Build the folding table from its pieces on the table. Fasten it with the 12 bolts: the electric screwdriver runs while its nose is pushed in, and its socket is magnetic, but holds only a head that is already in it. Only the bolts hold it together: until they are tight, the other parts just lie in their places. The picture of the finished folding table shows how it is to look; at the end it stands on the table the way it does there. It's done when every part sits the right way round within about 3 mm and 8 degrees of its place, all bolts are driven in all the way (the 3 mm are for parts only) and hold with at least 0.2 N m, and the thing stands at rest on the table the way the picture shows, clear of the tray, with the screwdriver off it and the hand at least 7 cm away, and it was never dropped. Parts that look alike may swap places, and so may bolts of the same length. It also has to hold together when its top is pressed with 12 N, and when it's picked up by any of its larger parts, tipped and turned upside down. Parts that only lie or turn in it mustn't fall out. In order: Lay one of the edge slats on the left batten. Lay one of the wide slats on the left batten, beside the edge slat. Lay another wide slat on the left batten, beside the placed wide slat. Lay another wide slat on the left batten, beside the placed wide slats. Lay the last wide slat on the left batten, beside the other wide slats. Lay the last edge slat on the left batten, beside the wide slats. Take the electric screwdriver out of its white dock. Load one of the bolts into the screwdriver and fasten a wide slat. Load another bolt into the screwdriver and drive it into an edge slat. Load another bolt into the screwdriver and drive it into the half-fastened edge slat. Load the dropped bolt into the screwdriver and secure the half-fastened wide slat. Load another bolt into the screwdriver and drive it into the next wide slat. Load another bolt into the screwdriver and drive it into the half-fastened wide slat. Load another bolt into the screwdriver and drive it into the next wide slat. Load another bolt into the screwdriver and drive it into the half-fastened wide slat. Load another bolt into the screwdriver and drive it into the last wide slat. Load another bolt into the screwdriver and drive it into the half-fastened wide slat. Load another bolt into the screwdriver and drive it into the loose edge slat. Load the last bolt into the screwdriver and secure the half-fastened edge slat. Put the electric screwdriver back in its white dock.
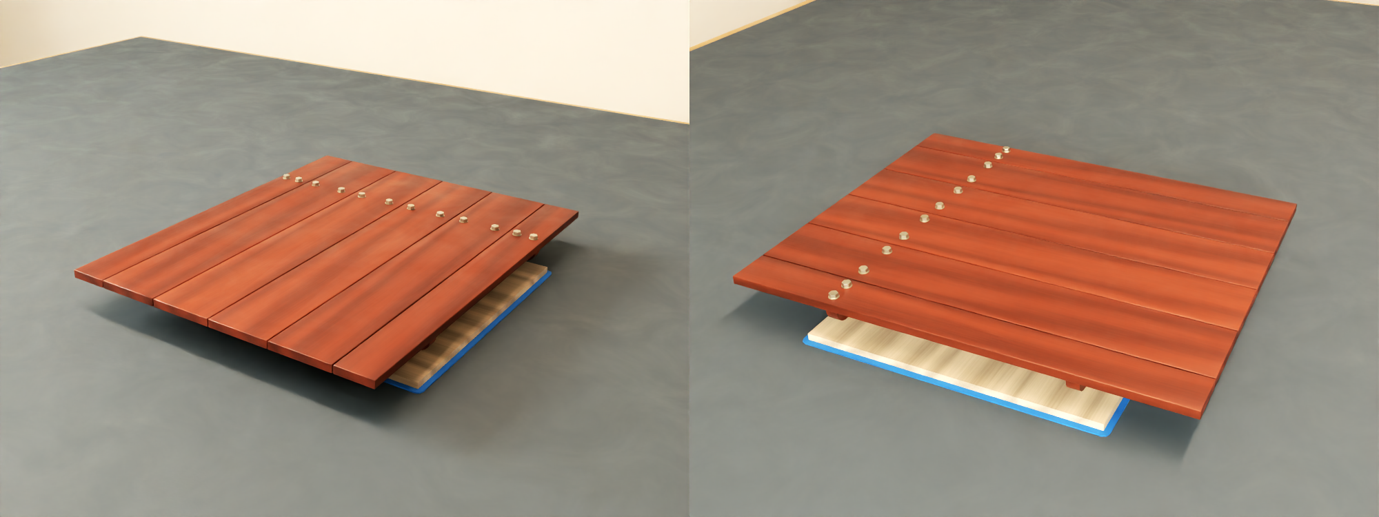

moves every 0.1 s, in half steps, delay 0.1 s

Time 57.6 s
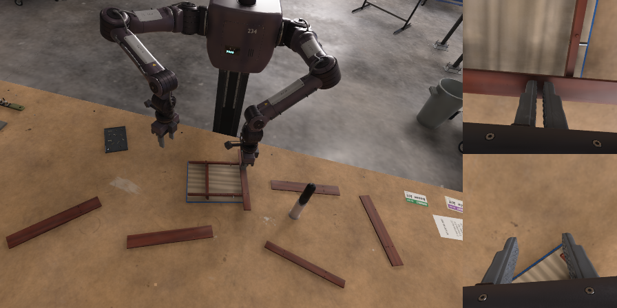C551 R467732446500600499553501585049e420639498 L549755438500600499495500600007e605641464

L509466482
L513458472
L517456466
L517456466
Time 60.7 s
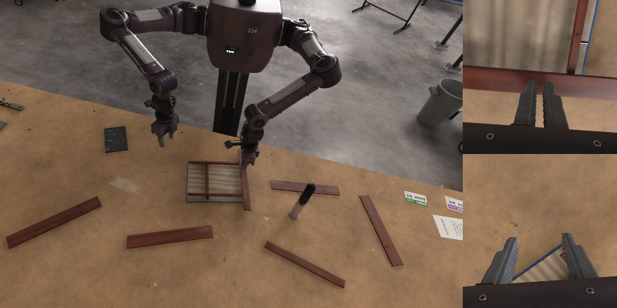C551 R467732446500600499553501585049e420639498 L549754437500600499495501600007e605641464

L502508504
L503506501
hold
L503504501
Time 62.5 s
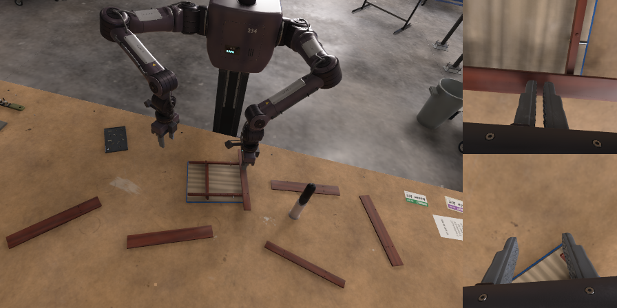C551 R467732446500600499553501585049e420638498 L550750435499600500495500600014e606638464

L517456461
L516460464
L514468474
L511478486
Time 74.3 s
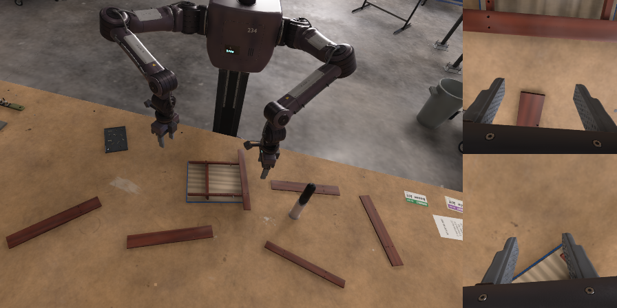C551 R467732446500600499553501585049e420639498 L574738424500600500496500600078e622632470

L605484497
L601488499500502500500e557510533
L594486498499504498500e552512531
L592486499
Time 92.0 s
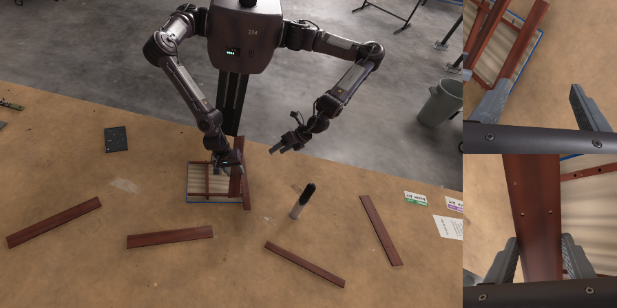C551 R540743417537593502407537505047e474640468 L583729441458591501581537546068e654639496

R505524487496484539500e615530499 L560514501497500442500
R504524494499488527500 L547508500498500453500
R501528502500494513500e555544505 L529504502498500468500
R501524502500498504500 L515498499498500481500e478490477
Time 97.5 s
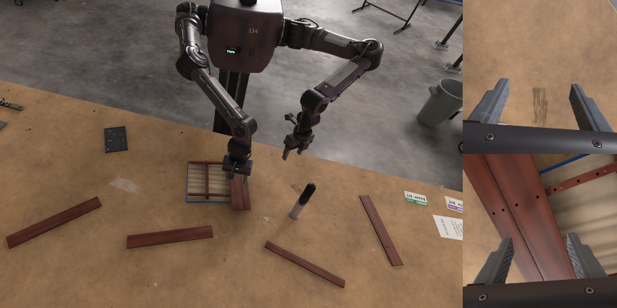C551 R539746417507600501411506545060e486649468 L598732440500600499589500546068e647634488

R486480526503600507500
R486480526502594508500e487498500
R487480524501588506500e493480499
R490480520500578504500e497474499
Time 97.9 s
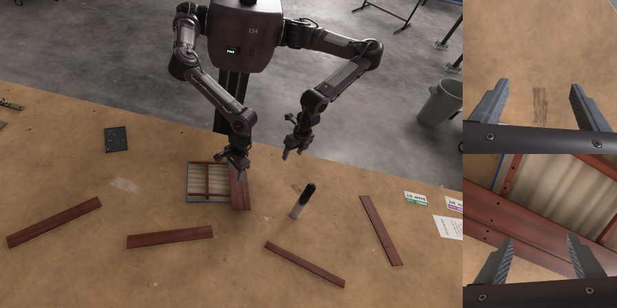C551 R537742422502600499464501593060e481648467 L598732440500600499589500546068e647633488

R492486517501558502500 Le496506495
R493492512501536502500e502496499
R494494507501518502500 Le496504495
hold
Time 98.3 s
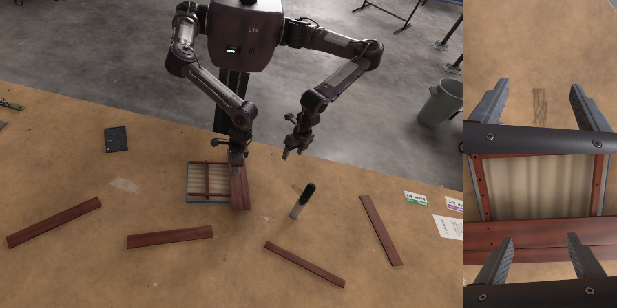C551 R536740424500600499494501600060e480646467 L598732440500600499589500546068e647633487

hold
L498496501500500500500
hold
hold
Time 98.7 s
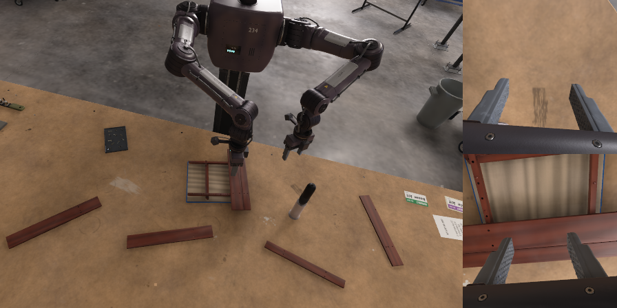C551 R536740425500600500495500600060e479646467 L598732440500600499589500546068e647634487

R499500503
hold
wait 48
B500499496
B500497485
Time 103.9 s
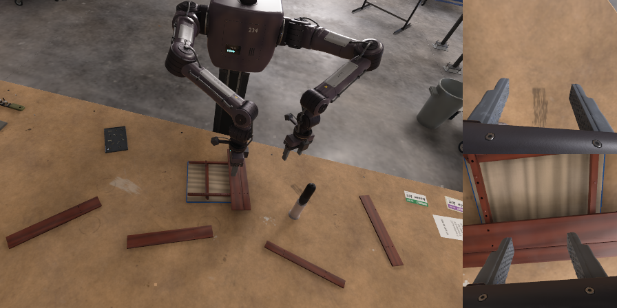C551 R536740425500600500495500600060e479646467 L597732440500600499589500546068e646634487

B500494470
B501492457
B501490446
B500488437
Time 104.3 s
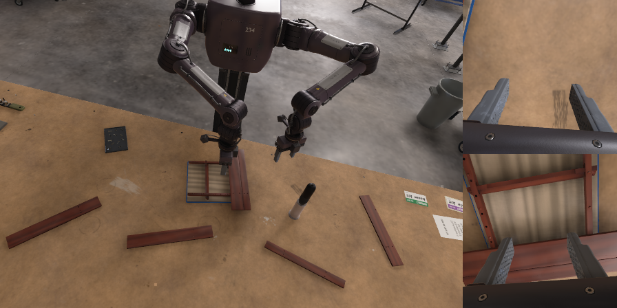C551 R519740425500600500505500600060e465646475 L582732434500600499593500536068e633634474

B500486432
B500486430
B500487431
B500488435
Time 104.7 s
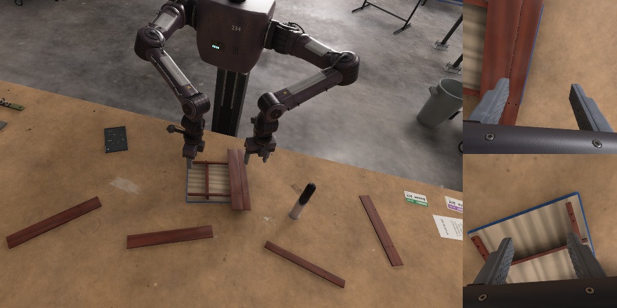C551 R485740433500600500526500596060e443646493 L549732428500600499599500516068e607634456

B501489442
B501491451
B500493464
B500496478
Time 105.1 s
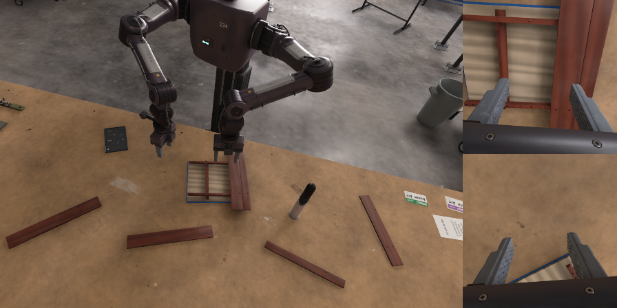C551 R460740443500600500542500591060e430646508 L522732428500600499600500499068e587634446

B500498491
B501499491
B502497479
B504494464
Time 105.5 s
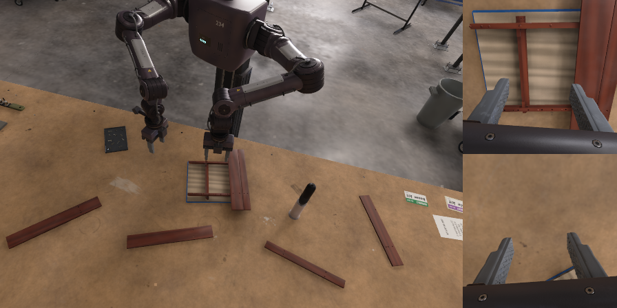C551 R454740447499600500547501588060e427646513 L515733428500600499600500493068e581634444

B505492452
B506491442
B507489434
B507488430
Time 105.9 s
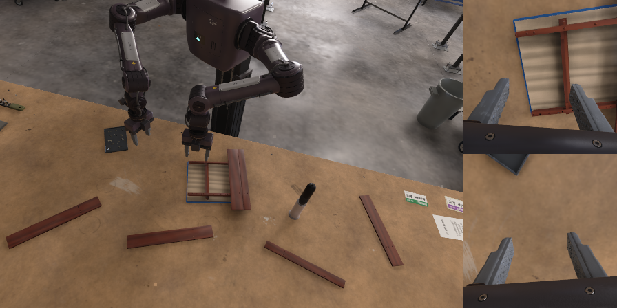C551 R432740459500600500560500580060e415646531 L490733432500600499598500478068e554634435

B507489429
B507489431
B506490437
B505491444
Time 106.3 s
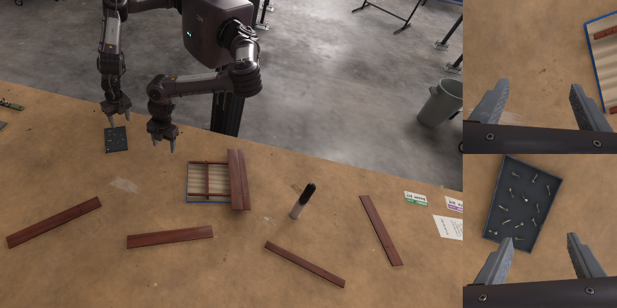C551 R405740484500600500577500564060e405646554 L454733443500600499590500456068e522634432

B505493454
B504495467
L503498501 B502497482
hold
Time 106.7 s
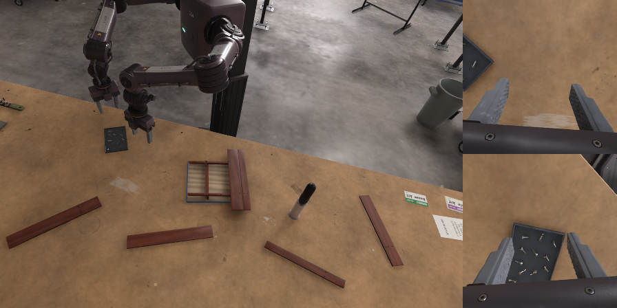C551 R394740497500600500583500555060e403646567 L439732451500600499585500447068e505634433

hold
hold
hold
hold
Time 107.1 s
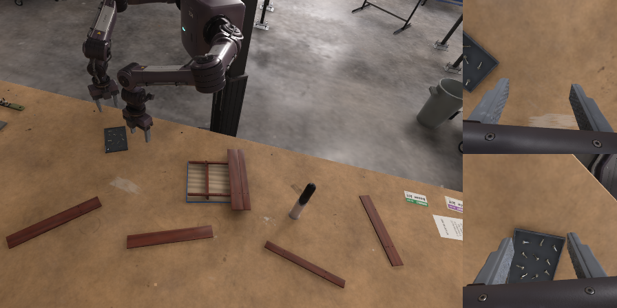C551 R395740497500600500583501555060e403646567 L440732451500600499585500447068e505634433

hold
hold
hold
hold
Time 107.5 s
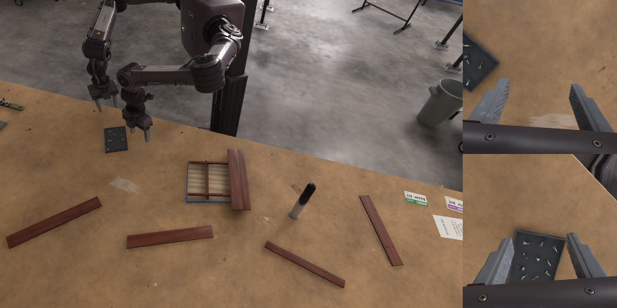C551 R394740497500600500583500555060e403646567 L439732452500600499585500447068e505634433

hold
hold
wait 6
L503498501500498500500
L507496492500492500500
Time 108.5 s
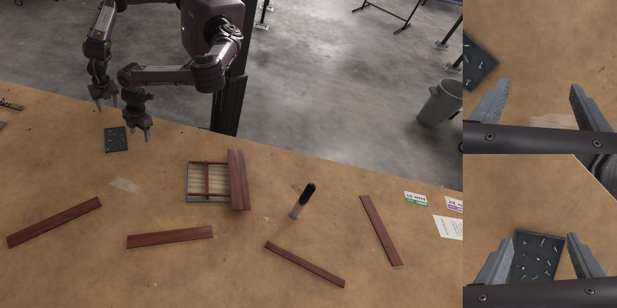C551 R394740497500600500583500555060e403646567 L439732451500600499585500447068e505634433

L517496479500484500510
L530496460500468500500
L542498443500454500500
L547498431500448500500
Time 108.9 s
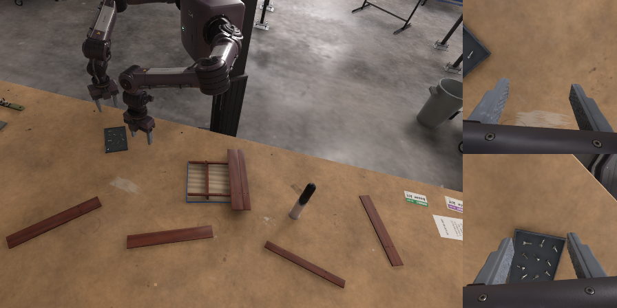C551 R394740497500600500583500555060e403646567 L445732442500600500595500468070e514636431

L549498426498446501500
L551498421498442501500
L551496421499438498500e542508500
L548496422499440498500
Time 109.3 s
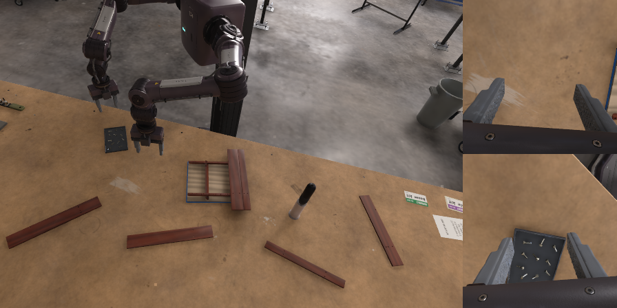C551 R394740497500600500583500555060e403646567 L457732424500600500599500513078e527639431

L547496425500444500500
L548494424500444500500
L550492423500444500500
L553492424497442499500
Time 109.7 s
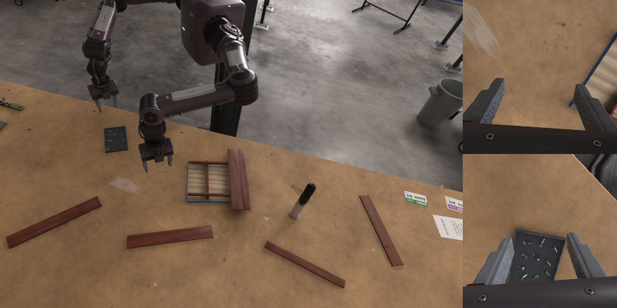C551 R394740497500600500583500555060e403646567 L467731407500600500584500554078e534641432

L553494424497440499500
L551494425500442500500
L549496426500442500500e490496498
L549496426499440498500
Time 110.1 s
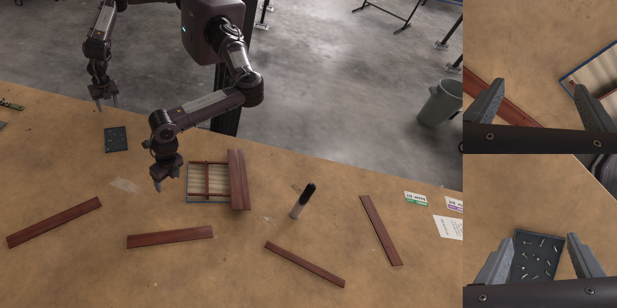C551 R394740497500600500583500555060e403646567 L479730389500600500551500586078e536642432

L553494424497440499500
L552494427498442501500
L549494431500444500500
L546496434499448498500
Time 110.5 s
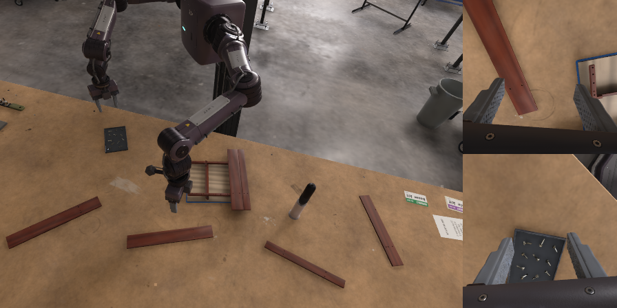C551 R394740497500600500583500555060e403646567 L490730372500600500507500600078e532642431

L537496443497456499500
L524496462497470499500
L515496480500484500500
L508496494500494500500
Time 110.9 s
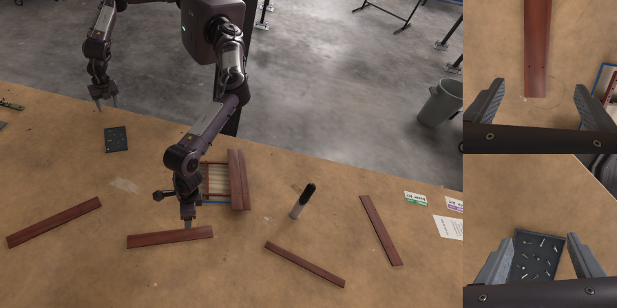C551 R394740497500600500583500555060e403646567 L495730362500600500483500599078e522644430

hold
hold
hold
hold
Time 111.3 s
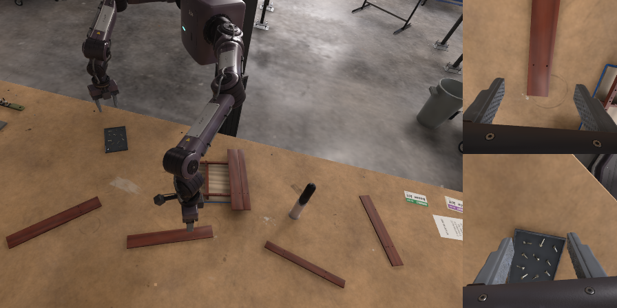C551 R394740497500600500583500555060e403646567 L496730361500600500482500598078e521644430

hold
hold
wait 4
L501498506498500501492
L499508507
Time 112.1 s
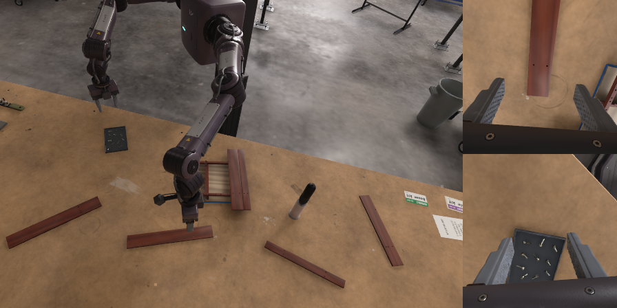C551 R394740497500600500583500555060e403646567 L496730361500600499482501598078e522644430

L496524506500500500500
L491548504
L488570503
L486582504
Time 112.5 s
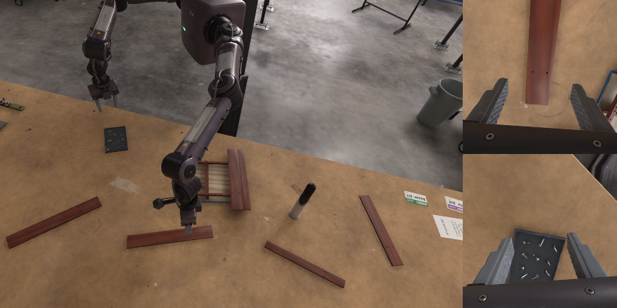C551 R394740497500600500583500555060e403646567 L494740361501600500482500598070e517649430

L486584504
L488576503498500501500
L493562503
L496544506
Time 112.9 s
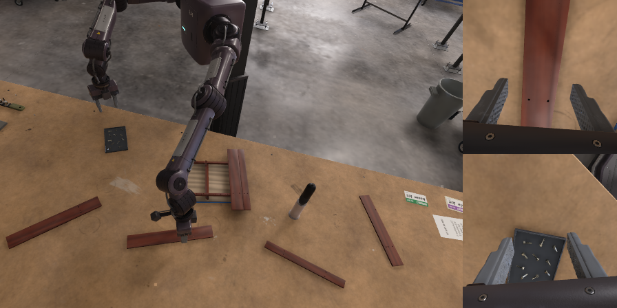C551 R394740497500600500583500555060e403646567 L491758361500600500482500598070e504664434

L500528509
L503516507
L503510507
L502506508e503504501
